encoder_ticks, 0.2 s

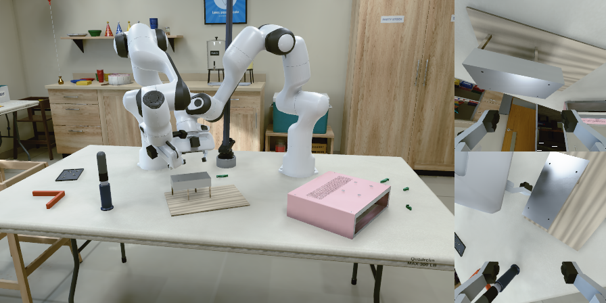R joints 9 20 15 111 1 80 -116, 515 -142 197, -49 -11 -86, 52 75 -40, 80. L joints 34 18 27 128 -51 51 -41, 373 -66 148, 41 27 -87, -64 76 -7, 80. Camera 1748 316 617, -94 -17 -29, -17 99 -1
2155,2277,2222,3307,2057,2953,726,80,2431,2250,2360,3499,1470,2631,1585,80

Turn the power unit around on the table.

2159,2310,2242,3286,2047,2967,652,80,2455,2288,2363,3484,1417,2629,1556,80
